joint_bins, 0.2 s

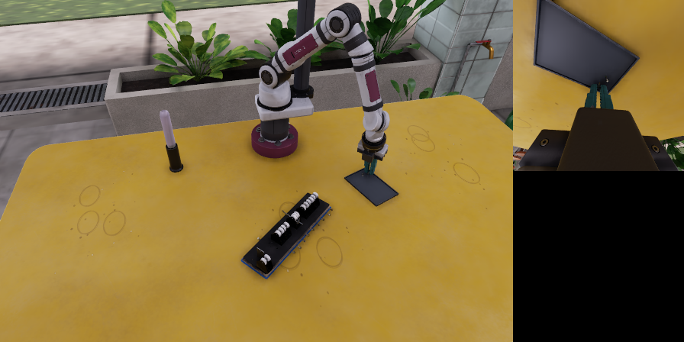R joints -40 40 117 24 33 47, 228 272 23, -19 19 -96, -72 -70 0, 6. Camera 1053 -237 860, -73 11 -68, 18 98 -2

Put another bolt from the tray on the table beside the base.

132 117 126 107 138 130 16
